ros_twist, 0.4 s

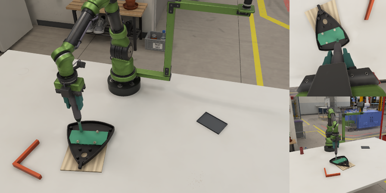R 362 -78 181, -1 0 -100, 6 -100 0, 35. Camera 1006 356 878, -72 -18 -67, -24 97 0

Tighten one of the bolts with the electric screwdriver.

twist: {linear: {x: -0.001, y: -0.001, z: -0.018}, angular: {x: 0.00, y: 0.00, z: 0.00}}
gripper: {position: 0.000}
